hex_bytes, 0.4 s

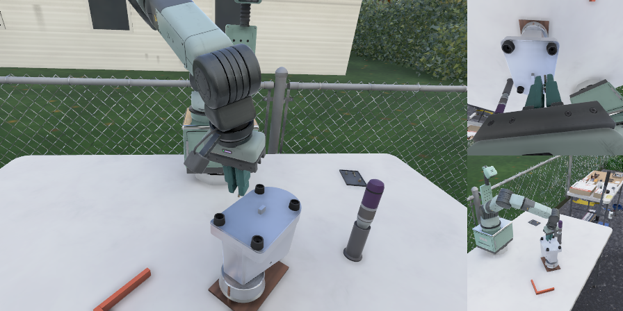R 20 282 428, 12 96 25, -90 0 44, 11. Camera 551, 2 45 89, 100 -4 0

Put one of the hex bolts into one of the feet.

A0F92388E8156B884AFFB
